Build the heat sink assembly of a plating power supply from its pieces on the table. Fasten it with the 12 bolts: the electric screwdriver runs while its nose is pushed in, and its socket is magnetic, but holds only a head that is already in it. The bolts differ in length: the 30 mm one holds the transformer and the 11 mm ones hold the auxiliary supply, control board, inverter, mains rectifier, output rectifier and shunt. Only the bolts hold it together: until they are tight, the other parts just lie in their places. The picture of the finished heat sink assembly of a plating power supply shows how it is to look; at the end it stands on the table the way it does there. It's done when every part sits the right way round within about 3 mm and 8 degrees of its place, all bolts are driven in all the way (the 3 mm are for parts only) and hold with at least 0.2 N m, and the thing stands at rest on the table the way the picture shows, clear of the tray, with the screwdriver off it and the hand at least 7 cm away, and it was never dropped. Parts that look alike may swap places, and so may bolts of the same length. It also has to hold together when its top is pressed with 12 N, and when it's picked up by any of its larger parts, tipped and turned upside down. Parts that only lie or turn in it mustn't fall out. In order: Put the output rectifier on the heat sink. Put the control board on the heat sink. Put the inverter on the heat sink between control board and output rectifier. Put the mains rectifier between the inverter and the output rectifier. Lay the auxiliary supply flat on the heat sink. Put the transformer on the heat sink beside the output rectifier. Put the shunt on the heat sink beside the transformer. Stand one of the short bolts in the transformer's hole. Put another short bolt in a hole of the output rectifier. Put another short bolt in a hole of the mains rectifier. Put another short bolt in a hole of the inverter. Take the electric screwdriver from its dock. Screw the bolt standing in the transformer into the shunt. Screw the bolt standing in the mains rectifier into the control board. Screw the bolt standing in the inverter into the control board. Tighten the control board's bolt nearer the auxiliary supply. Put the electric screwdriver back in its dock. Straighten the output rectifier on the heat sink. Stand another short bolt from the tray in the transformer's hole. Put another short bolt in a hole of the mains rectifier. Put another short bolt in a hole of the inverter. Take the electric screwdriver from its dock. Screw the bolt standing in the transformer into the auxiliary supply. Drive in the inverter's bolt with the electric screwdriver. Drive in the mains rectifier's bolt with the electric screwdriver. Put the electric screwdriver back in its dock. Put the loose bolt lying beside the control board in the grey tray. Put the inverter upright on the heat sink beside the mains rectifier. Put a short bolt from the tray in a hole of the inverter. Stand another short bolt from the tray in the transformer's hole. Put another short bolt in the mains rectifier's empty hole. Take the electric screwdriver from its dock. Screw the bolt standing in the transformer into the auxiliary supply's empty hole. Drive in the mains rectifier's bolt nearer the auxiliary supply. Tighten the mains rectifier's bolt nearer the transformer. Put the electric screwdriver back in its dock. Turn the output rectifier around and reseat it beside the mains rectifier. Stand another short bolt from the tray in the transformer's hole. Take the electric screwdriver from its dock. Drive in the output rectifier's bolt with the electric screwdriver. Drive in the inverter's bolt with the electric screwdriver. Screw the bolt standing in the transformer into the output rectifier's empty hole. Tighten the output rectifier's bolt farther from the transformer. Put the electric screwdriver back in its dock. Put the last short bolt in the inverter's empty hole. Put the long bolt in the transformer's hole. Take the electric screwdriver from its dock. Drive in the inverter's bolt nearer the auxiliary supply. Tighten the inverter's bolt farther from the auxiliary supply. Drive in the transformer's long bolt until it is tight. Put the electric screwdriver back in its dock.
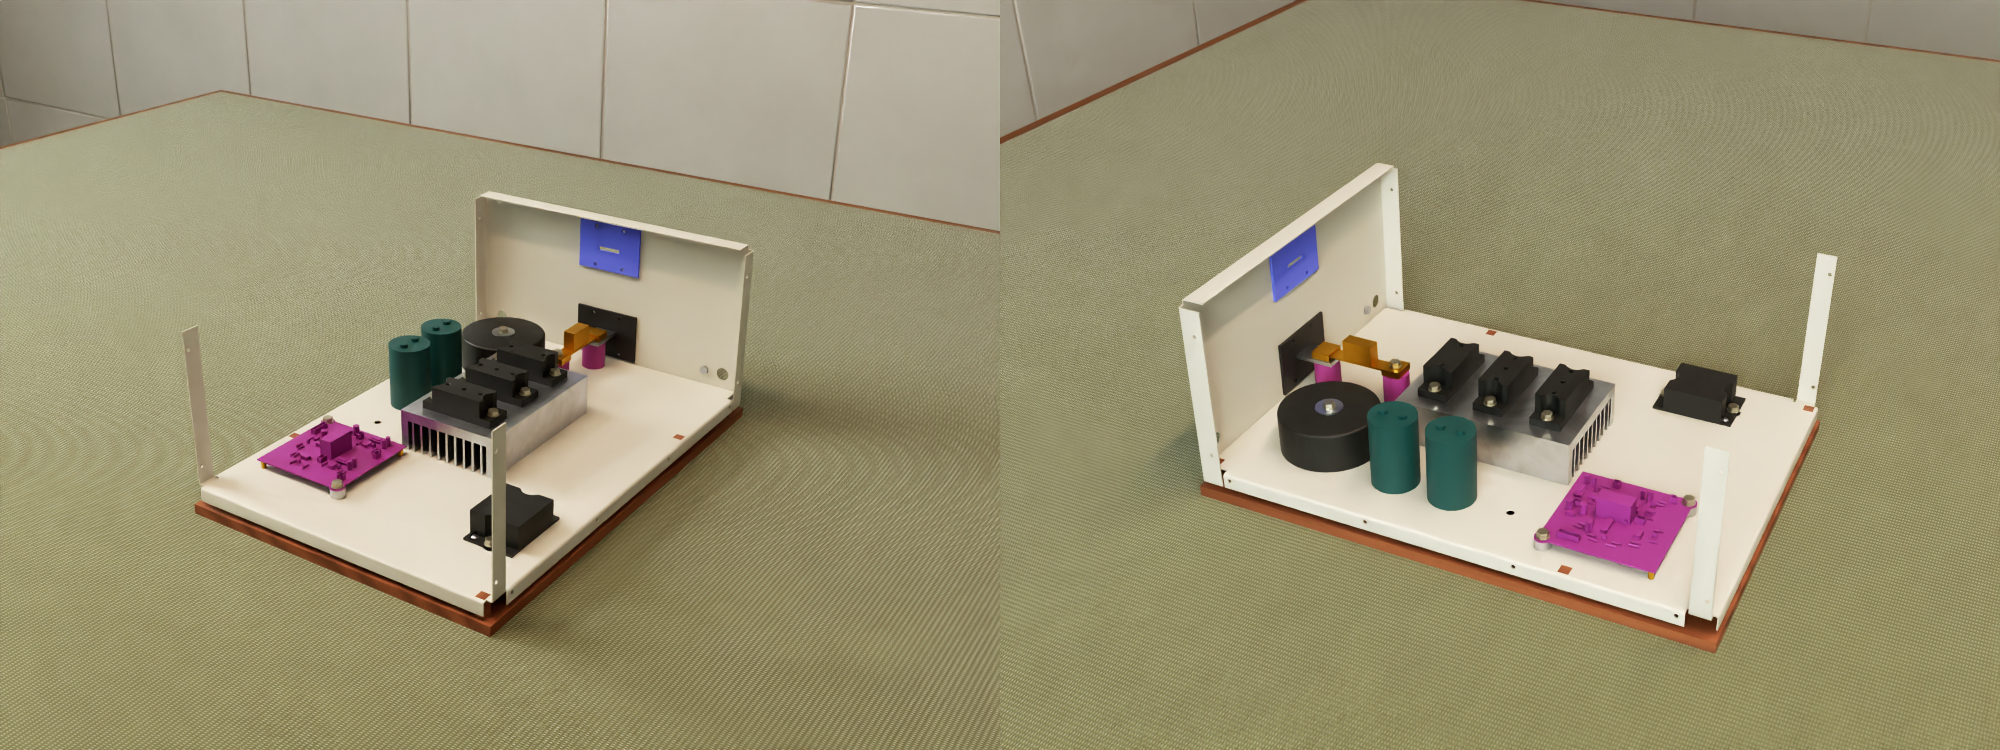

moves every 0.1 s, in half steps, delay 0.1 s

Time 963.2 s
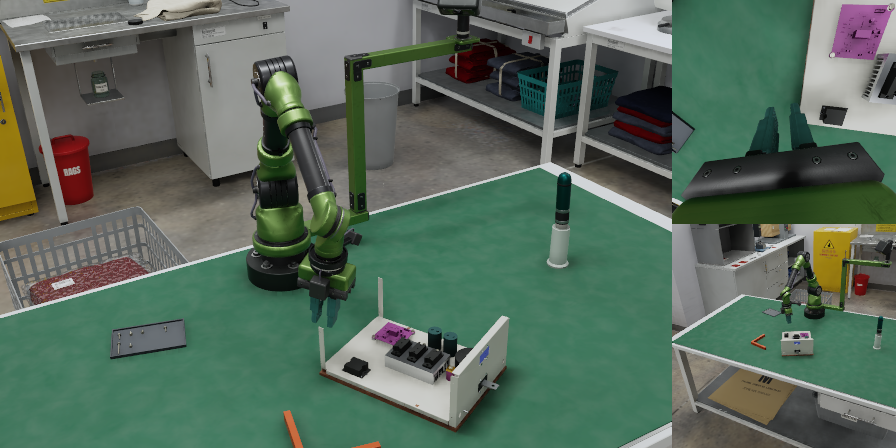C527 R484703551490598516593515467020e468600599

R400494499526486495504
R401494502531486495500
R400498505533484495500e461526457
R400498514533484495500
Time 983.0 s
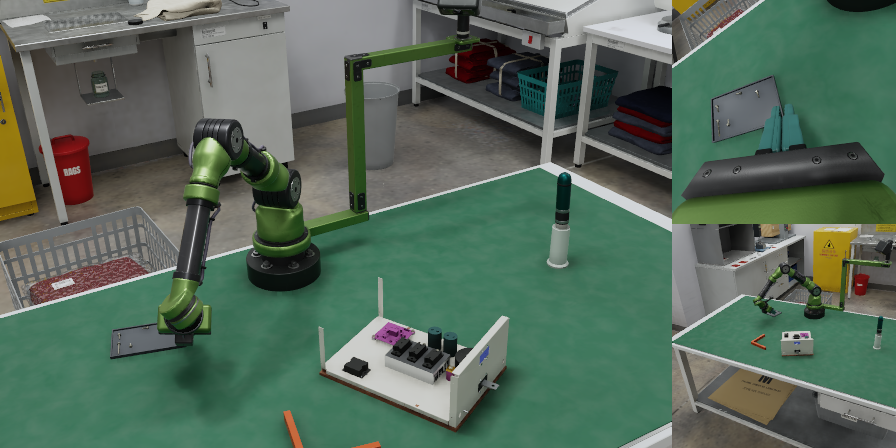C527 R421713561484571569599513510005e443620576

R593492461467516505500
R596494464465516504500
R599492469467516505500
R599490476467516505500
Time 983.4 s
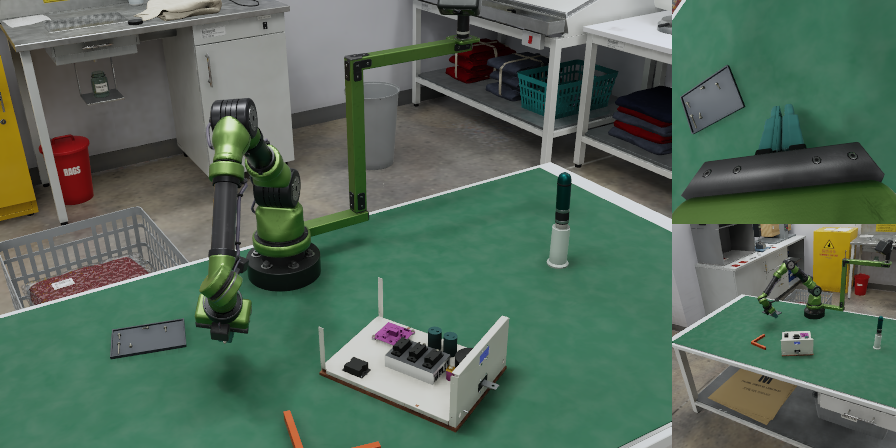C527 R442712553487585551598518495005e451612581

R599490482467516505500
R600492486465518504500
R598494494465518504500
R594494501468516503500
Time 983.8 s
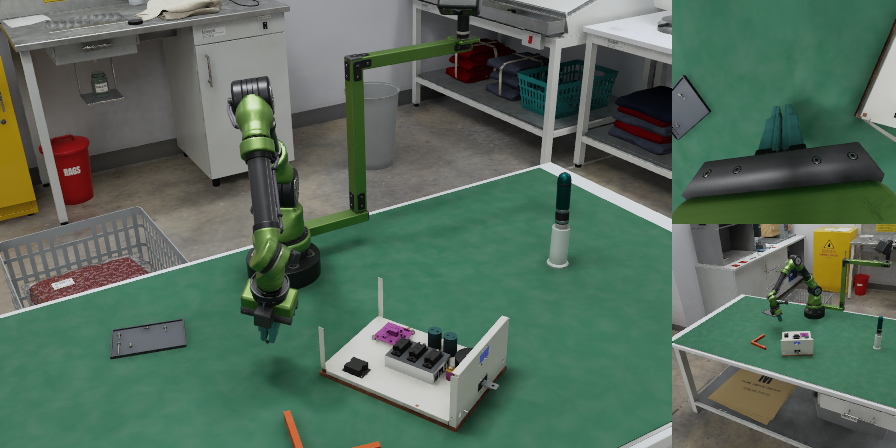C527 R463710550489595530596518478005e459605589

R595492504468516503500e527476542
R596488506467516505500
R598488508469514505500
R598488507474514505500
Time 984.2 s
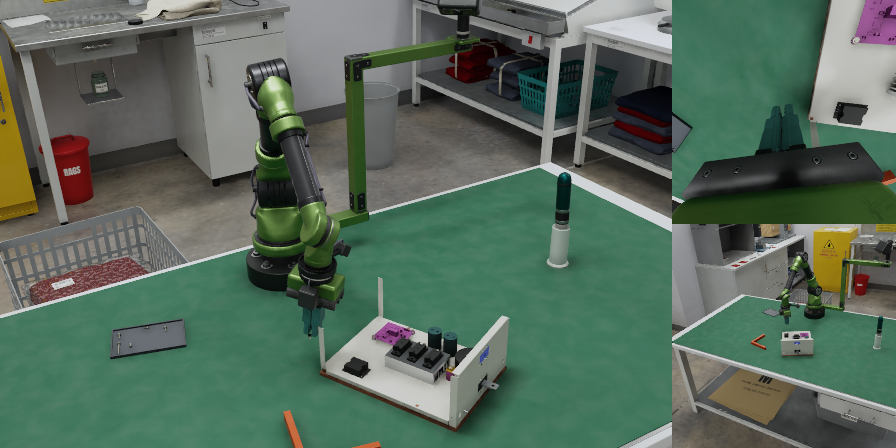C527 R484708551488599508592514464005e466600598

R599488503476514503500
R602488501477512501500
R603488498474512503500
R600488493474514503500
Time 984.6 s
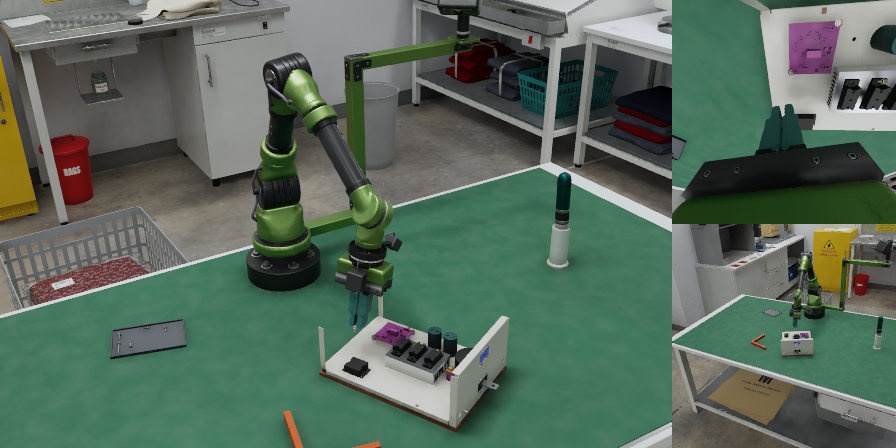C527 R506705552485598491588509453005e474599602

R593494488474514503500
R581502487474512503500
R560512489480508502500
R536522490487506500500
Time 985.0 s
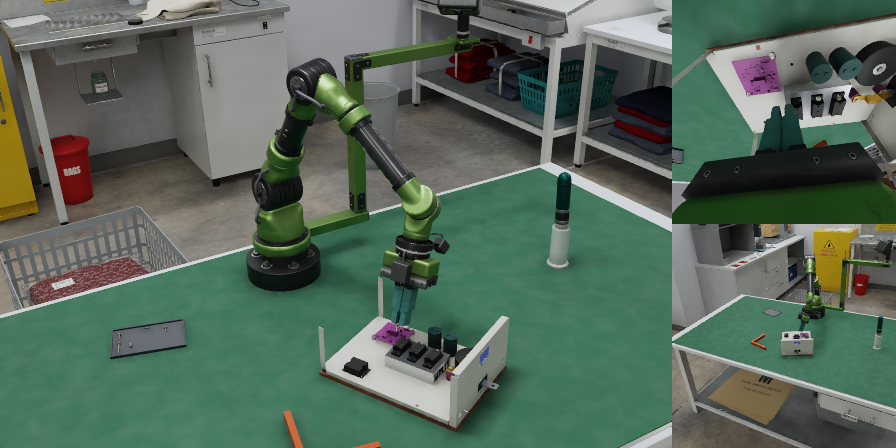C527 R525705549481595475583502444005e485603602

R517524493
R505518497
R500510500
hold
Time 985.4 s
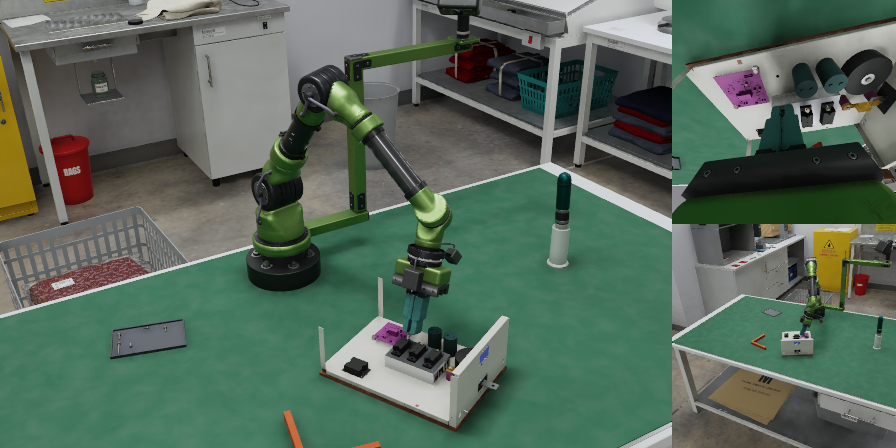C527 R528709548480594472582500443005e491606600

hold
R500500500499500502500
hold
hold
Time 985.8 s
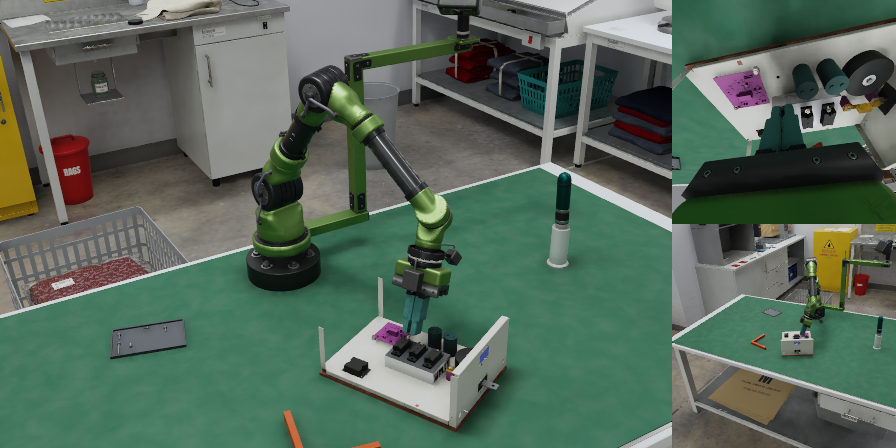C527 R528709548480594471582500443005e491606599

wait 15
R498502499
hold
hold
hold
hold
hold
hold
R501502498
hold
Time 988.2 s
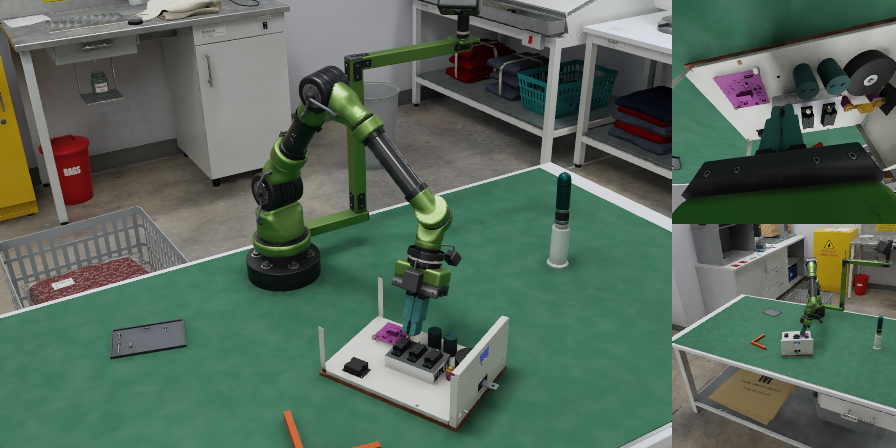C527 R528710548480594471582500443005e491606599

R500504500
R502506501
R502506501
R500504500
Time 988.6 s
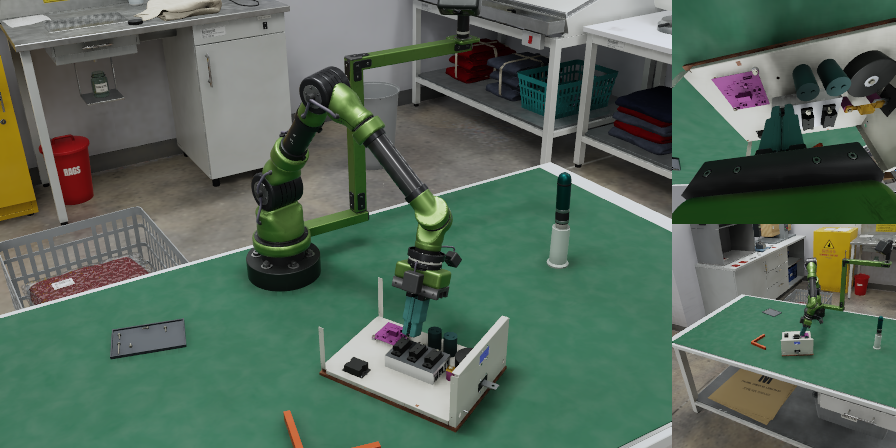C527 R528710548480594471582500443005e492606599

R500504500
R500504500
hold
hold
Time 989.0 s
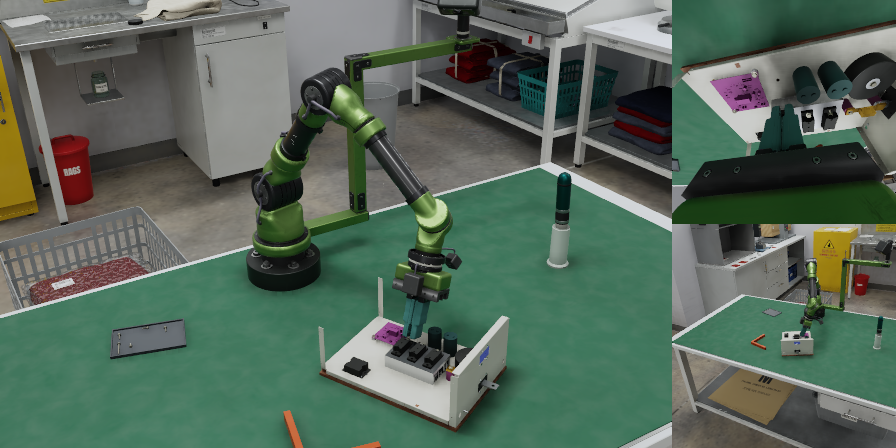C527 R528711548480594471582500443005e492607599

hold
hold
Re507498511
R500500500500500500509
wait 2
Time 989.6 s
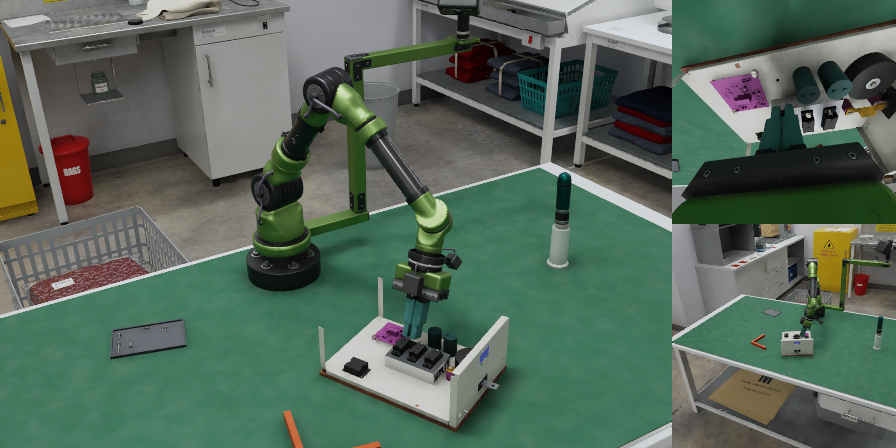C527 R528711548480594471582500443005e493607600

hold
R499500502
hold
R501500502
R501502502
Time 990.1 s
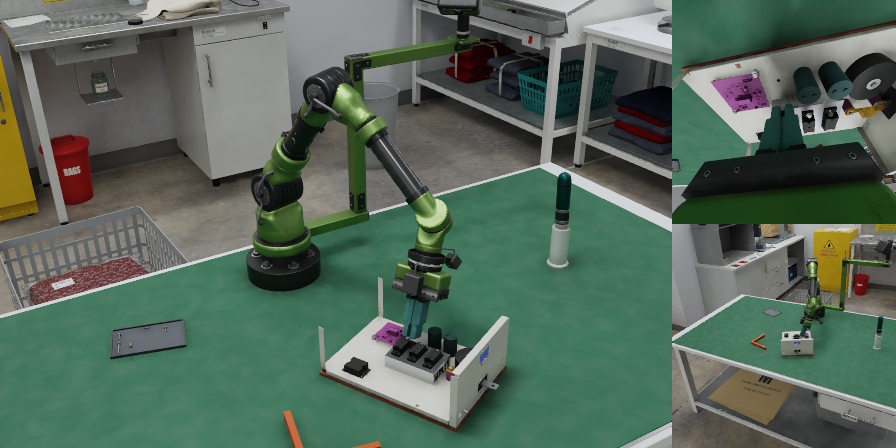C527 R528711548480594471582500443005e493606600

R501502502
hold
hold
hold
